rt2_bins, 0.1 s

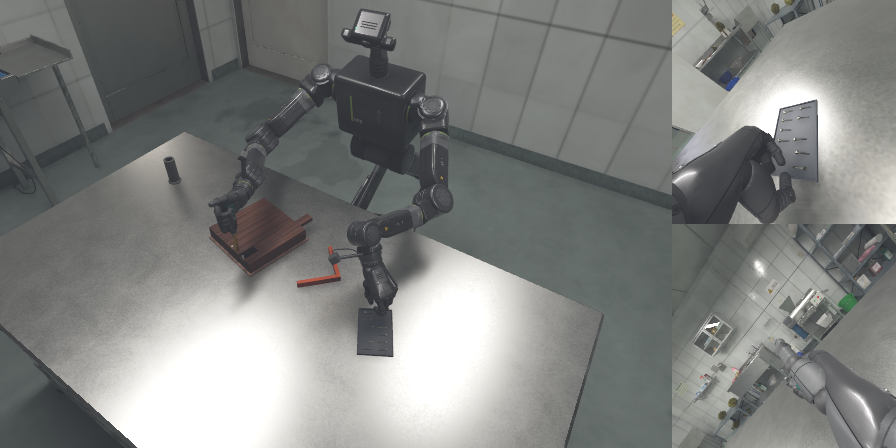R 770 -13 224, 49 87 -1, 87 -49 1, 0, tips 65 95 80, 22 49 74, 5 47 74, -12 45 74, -30 50 75. L 663 376 22, -2 -5 -100, -44 -90 5, 2, tips 17 -34 107, 18 -59 108, 7 -43 74, -10 -40 66, -21 -39 60. Base. Camera 1366 722 1059, -61 -41 -68, -57 82 1

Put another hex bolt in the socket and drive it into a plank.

0 128 128 128 128 128 128 255 128 128 128 128 128 128 128 128 128 128 128 128 128 128 128 128 128 128 128 128 128 250 128 128 128 128 128 128 128 128 128 128 128 128 128 128 128 128 128 128
